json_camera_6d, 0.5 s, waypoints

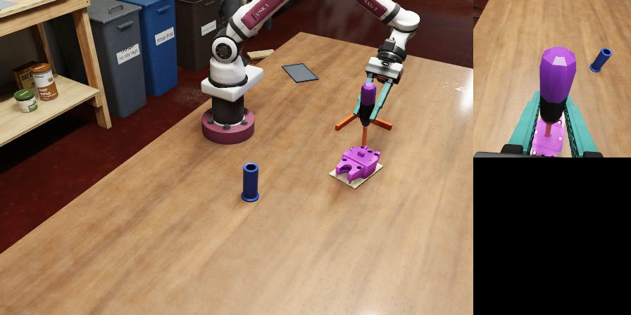R 321 -110 1058, -41 91 -1, -80 -36 48, 32. Camera 1528, 0 -79 -61
{"arm": {"position": [0.321, -0.110, 1.058], "rotation": [-0.430, -0.208, -0.878, -0.803, -0.356, 0.478], "gripper": 0.032}}

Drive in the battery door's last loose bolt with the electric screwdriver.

{"arm": {"position": [0.320, -0.139, 1.102], "rotation": [-0.308, -0.447, -0.840, -0.793, -0.366, 0.486], "gripper": 0.000}}
